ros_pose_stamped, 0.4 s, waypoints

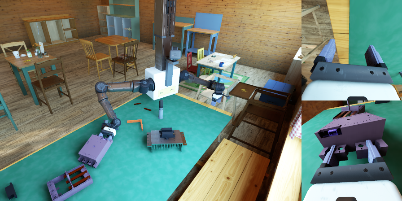R 290 -725 59, 58 -80 -16, -81 -58 0, 71. L 399 369 90, 0 0 -100, 18 -98 0, 82. Base. Camera 1324 -945 1024, -72 45 -53, 52 85 0
right_pose: {position: {x: 0.2899, y: -0.7254, z: 0.0588}, orientation: {x: 0.676, y: -0.349, z: 0.578, w: 0.296}}
right_gripper: {position: 0.0713}
left_pose: {position: {x: 0.3990, y: 0.3686, z: 0.0898}, orientation: {x: -0.996, y: -0.088, z: -0.002, w: 0.001}}
left_gripper: {position: 0.0821}
base: {forward: 0.0000, left: 0.0000, turn_left: 0.000}

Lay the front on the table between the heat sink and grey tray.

right_pose: {position: {x: 0.3743, y: -0.7804, z: 0.0568}, orientation: {x: 0.679, y: -0.338, z: 0.584, w: 0.290}}
right_gripper: {position: 0.0614}
left_pose: {position: {x: 0.3989, y: 0.3685, z: 0.0897}, orientation: {x: -0.996, y: -0.088, z: -0.002, w: 0.001}}
base: {forward: -0.0001, left: 0.0000, turn_left: 0.000}
